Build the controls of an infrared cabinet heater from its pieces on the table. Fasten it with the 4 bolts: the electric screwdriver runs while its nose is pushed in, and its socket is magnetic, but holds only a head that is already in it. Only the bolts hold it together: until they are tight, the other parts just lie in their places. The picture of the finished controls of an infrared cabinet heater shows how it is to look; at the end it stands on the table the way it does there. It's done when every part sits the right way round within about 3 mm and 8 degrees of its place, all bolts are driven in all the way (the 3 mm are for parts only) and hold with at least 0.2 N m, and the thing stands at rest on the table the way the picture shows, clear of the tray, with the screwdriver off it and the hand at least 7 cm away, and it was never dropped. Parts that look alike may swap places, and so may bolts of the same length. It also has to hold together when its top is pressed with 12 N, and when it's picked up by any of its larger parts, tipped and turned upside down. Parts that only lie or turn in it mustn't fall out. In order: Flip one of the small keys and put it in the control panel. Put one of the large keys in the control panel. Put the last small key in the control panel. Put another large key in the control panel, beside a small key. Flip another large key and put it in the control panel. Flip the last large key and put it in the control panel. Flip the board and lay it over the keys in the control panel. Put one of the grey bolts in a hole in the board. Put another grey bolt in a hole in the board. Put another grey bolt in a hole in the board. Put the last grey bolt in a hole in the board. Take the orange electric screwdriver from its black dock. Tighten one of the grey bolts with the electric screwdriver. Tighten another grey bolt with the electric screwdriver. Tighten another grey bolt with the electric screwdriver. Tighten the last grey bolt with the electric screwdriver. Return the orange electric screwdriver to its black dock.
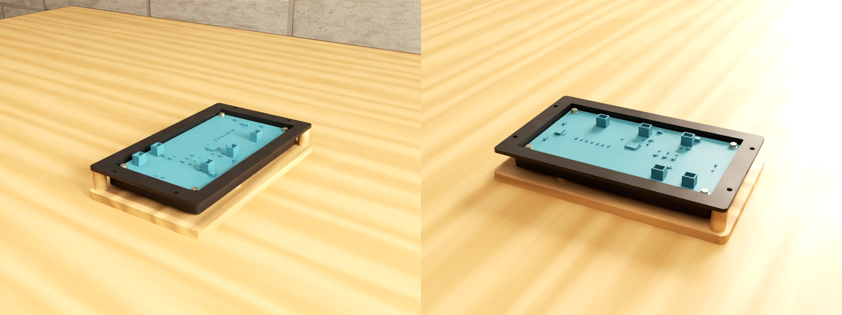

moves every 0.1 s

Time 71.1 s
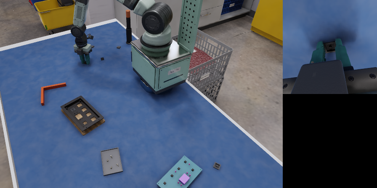C544 R410711544501600500405500531025e443578538

R499492499
R499484497500501500500
R501482487500502500500
R503484476500504500500
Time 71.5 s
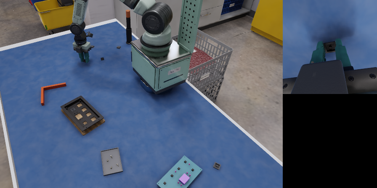C544 R410707544500600500405500532025e444574536

R504485464500506500500
R504485456500507500500
R504484449500508500500
R503485448500509500500
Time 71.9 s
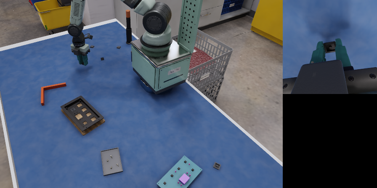C544 R412701528500600500408500540025e444566522

R503488447500508499500
R503492446500508499500
R505495447500508500500
R506497446499508500500
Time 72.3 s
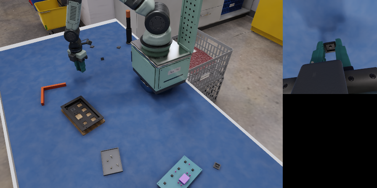C544 R413696503501600501415500552025e444562504

R506497445499508500500
R506497447500508500500
R506498445500508500500
R505499444499507500500
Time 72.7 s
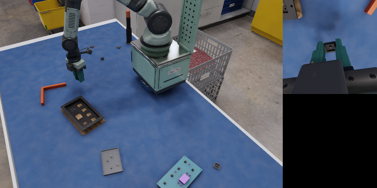C544 R416695480500600501422500562025e447561487

R505503447499507500500
R504506450500507500500
R504508453500507500500
R503509459500506500500
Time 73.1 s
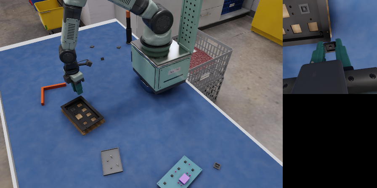C544 R418697459501600501429500570025e450564471

R502510469500505500500
R502511477
R501511487499501500500
R501512494
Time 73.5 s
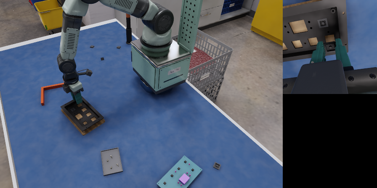C544 R419701449501600501432500573025e451569463

R500508499
hold
hold
hold
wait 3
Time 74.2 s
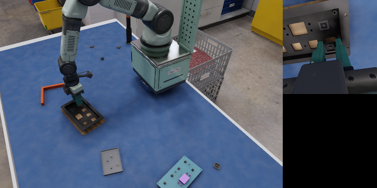C544 R419704448501600500432501573025e449571463

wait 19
R500500500501501500500
R500501500
R500503500
R499504501500500501500
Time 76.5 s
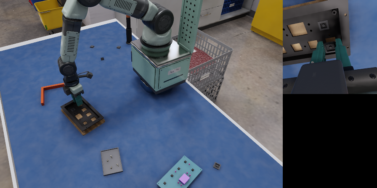C544 R419704448501600501433500574025e450571462

R499505501
R500506501
R500506501
R500505500
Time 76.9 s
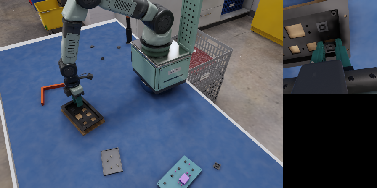C544 R419706449500600501433499574025e449573461

R500503500
R500502500
R500502500
R500502499
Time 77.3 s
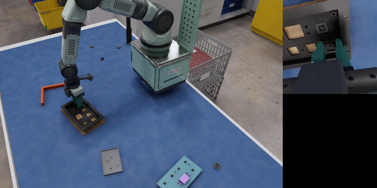C544 R419708449500600501433499574025e448574461

R500502499
R500502500
R500502501
hold
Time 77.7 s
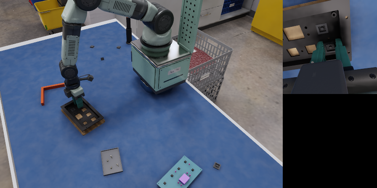C544 R419708449500600501433499574025e448574461

hold
R500500500
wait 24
R500500500500500500515
R500500499500500500504
hold
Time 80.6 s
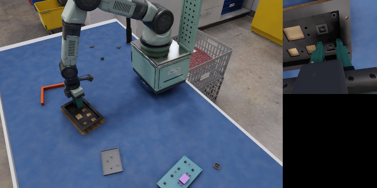C544 R419708448500600501432499574034e448574461

R501500499
hold
hold
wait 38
R500499500
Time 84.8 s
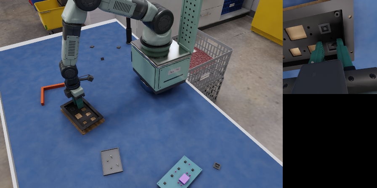C544 R419708448500600501433499574029e448574461

R500491500
R499483502
R497479510500501500500
R495480522
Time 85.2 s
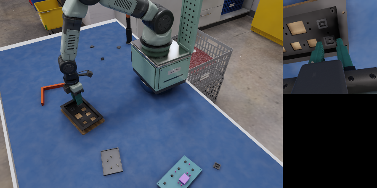C544 R418702451500600501433499574029e450570463

R492482534500502500500
R490485544500503500500
R489486550500503500500
R491487553500503499503e496488536
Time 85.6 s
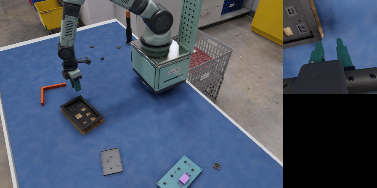C544 R414695469500600500436500577029e448563476

R494489554500503500500
R498491556500503500500
R501494556500503500500
R505496557500503499500
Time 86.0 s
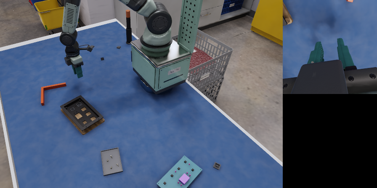C544 R413692490500600500439500579032e447559492

R507498557500503500500
R508498556500502500500
R509499557501503500500
R510500558501503500500
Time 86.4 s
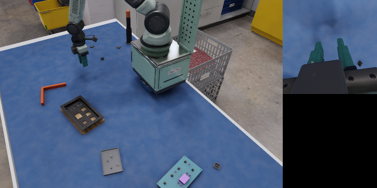C544 R417691516500600500443500582032e448558509

R512502556500503500500
R515504554500503500500
R520508552500503500500
R524511547500502500500
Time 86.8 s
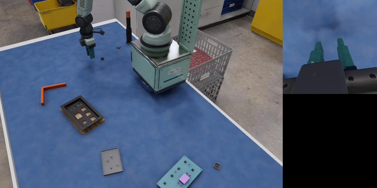C544 R424694539500600500446501584032e451559527

R526512545500502500500
R524512540500502500500
R520512534500502499500
R514511525501502500500
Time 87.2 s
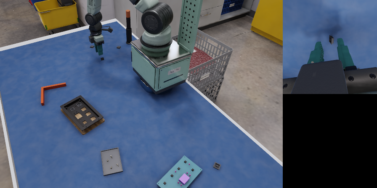C544 R433699554501600499448501585032e455562541

R507511514501501500500
R503512505
hold
R500503500
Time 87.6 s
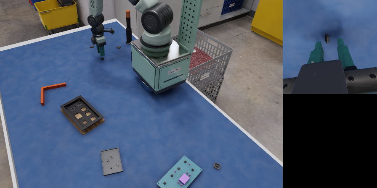C544 R434702557501600500449500586032e455566545

hold
R500500500
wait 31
R500500500500501500500
R500503500500505500500
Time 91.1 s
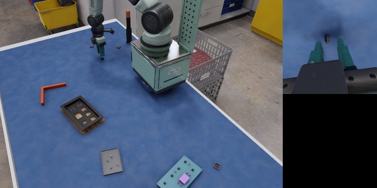C544 R434702557501600500450500586032e454566545

R501507500500510500500
R501510499500514500500
R501511499500515500500
R501513500500510500500
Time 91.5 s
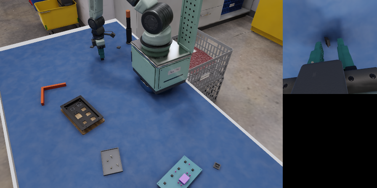C544 R434707556501600500467500594032e452569545

R500513501
R499509503500501500500
R498503506
R498500507
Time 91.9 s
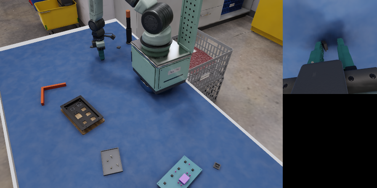C544 R434710558501600500469500595032e451572546

R498500506
R499496503
R501491498
R502489495
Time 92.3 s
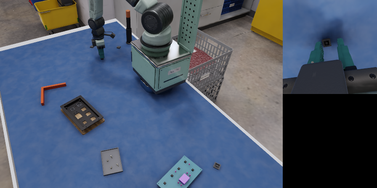C544 R434707558501600500468500595032e452571546

R501490495
R501494497
R500497499
hold
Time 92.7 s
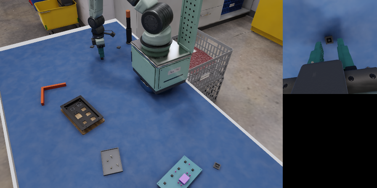C544 R434705557501600500468500595032e453568545

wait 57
R500502499
R501508498500500501500
R501512498
R501512499
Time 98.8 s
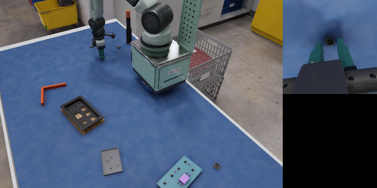C544 R434708557500600500468500595032e452570546

R500510500500501500500
R500508500
R500506500
R500503500
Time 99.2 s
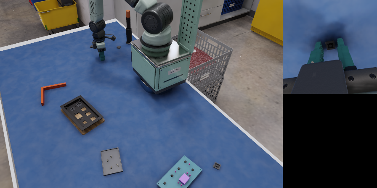C544 R434711557500600500469500595032e450573547

hold
R500500500500500500482
hold
hold
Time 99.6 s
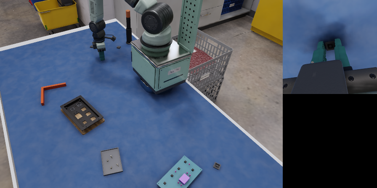C544 R434712557500600500469500595018e450574547

hold
hold
R500500500500500500495
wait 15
R500497499
R500489498
R499483493500502499500
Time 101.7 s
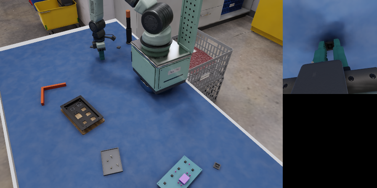C544 R434710556500600500469500595018e451572546

R498484482500505496500
R498487469500508493500
R498488457499511491500
R497487451499513490500
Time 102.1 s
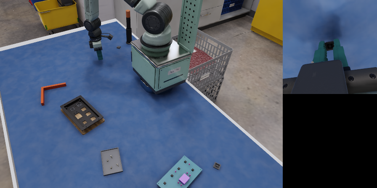C544 R434704545508600499480502598018e447567532

R495487447500514489500e486494442
R494487445501515490500
R495490446502515493500
R496491446502514495500
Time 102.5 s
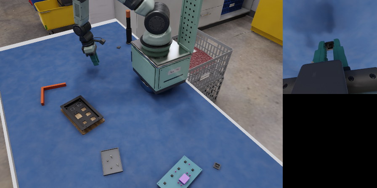C544 R432698522521598498502502600018e443564509

R496492445503514497500
R496493446505514498500
R497494444506514500500
R496496445507513501500
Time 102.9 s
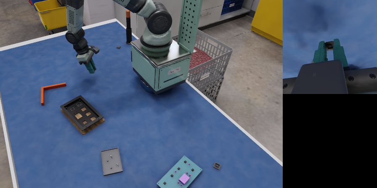C544 R430695500523597500522495598018e445563489

R496497443507513501500
R496498443507513501500
R497499444506513502500
R497500443505513503500
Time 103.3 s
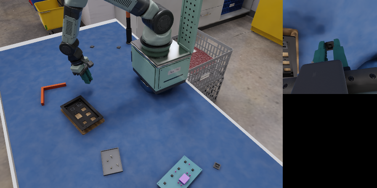C544 R429694476522597506540486591018e452564467

R499501443503513504500
R502502445502512505500
R504504445500512506500
R504506444499511507500
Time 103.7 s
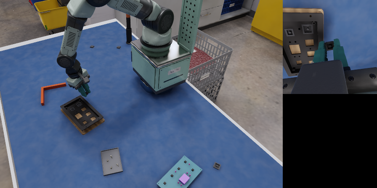C544 R430695452516599506556486581018e461567451

R504507445498511508500
R503507445498510508500
R503506450498509507500
R503507458498508506500e522511475
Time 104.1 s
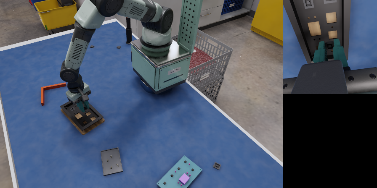C544 R431698430506600502569494572018e470571439

R502508467498506505500
R501509477499504504500
R500511489
R500511497
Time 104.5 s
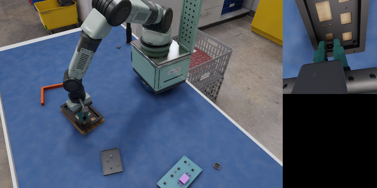C544 R432702420501600500574499568018e475575433

hold
hold
hold
hold
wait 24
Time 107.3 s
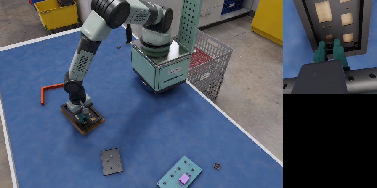C544 R432704420501600500573499568018e474576433

R499501502
R498503503500500501500
R498505503
R498505502
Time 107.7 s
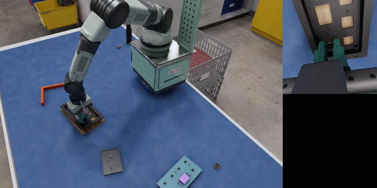C544 R432705421500600500573500568018e474577433

R499505501
R500506500
R500506499
R500504499
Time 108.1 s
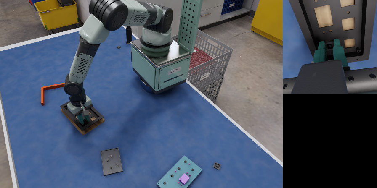C544 R431707421500600500574500568018e473579433

R500503499
R500503500
hold
R500502500
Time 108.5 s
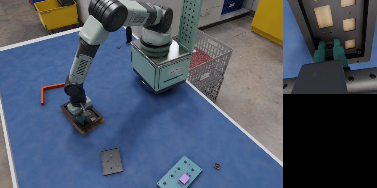C544 R431708421500600500574500568018e472580432

hold
R500502501
hold
hold
hold
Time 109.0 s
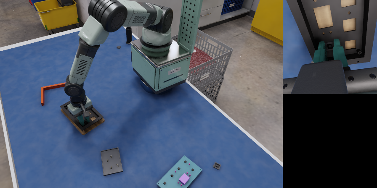C544 R431709421500600500573500568018e472580433

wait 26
R500500500500500500515
R500500500500500500504
hold
hold
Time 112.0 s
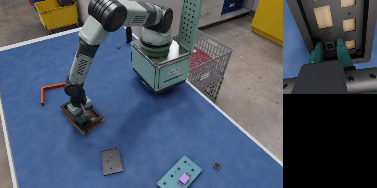C544 R431709421500600500574500568022e472580433

hold
hold
hold
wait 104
R500493500
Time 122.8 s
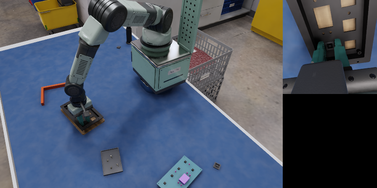C544 R431709421500600500573500568022e472580433

R502484499500499500500
R509480496500496500500
R518482493500493500500
R530486488500488500500
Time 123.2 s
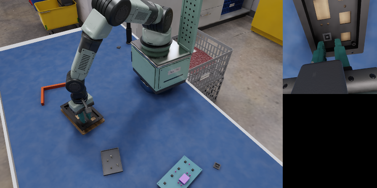C544 R434703420500600500571500570022e476574433

R539489484500484500500
R546489481500481500500
R548488482500480500500
R550489482501479500500
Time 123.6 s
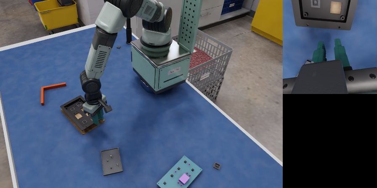C544 R450698413500600500552501585022e487567432

R550490481501479500517
R550492479500480500500
R552494478500480499500
R553496478500480499500
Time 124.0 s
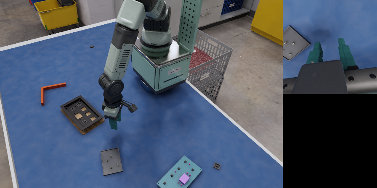C544 R474693404500600500522500598039e502562431

R552497479500480500500
R551498480500481500500
R550499480500482500500
R552500479500481499500
